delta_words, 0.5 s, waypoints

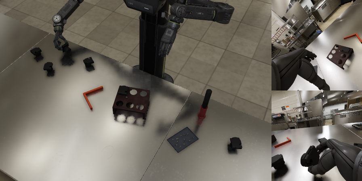R -503 1247 1456, 59 64 -50, -60 -7 -80, 45, tips 13 11 104, 20 68 105, 5 68 105, -9 36 47, -18 35 42. L 150 950 1093, 0 100 1, 50 0 87, 81, tips 13 10 103, 18 -89 104, 3 -90 105, -11 -90 102, -24 -88 86. Base. Camera 1326, 0 76 65, 100 0 0

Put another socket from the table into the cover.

R right 38 up 20 near 59 tipnear 6 ccw 16 tipleft 18 close 15t501516498i500492499m501493499r500500500l501499501 L right 0 tipaway 0 B500500500
